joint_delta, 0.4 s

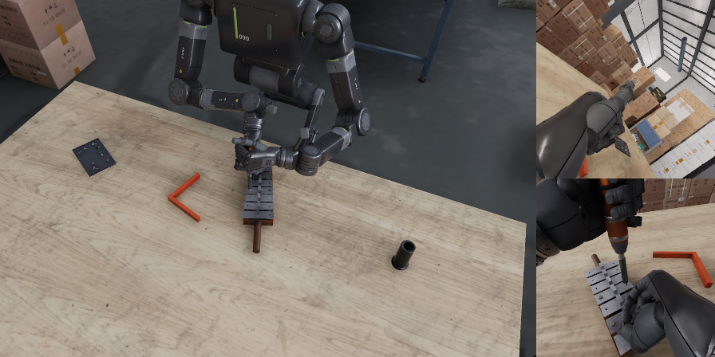R joints 32 4 -77 107 -17 -82 118, 375 155 55, 26 61 -74, 92 -39 1, 0, tips 17 39 106, 19 50 107, 7 45 64, -10 42 58, -22 41 52. L joints 11 25 -8 104 115 -53 13, 424 90 226, -25 -96 9, -96 24 -12, 0, tips 66 -94 79, 21 -35 68, 5 -30 62, -11 -30 62, -30 -50 74. Torso joints 282. Base. Camera 1167 517 1083, -58 -25 -77, -40 91 1

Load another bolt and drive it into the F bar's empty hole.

Rt501503498i500498499m500500500r500500500l501499501 L497502500505498501501500t497499500i500499497m500498497r500498497l500500500 B500500500
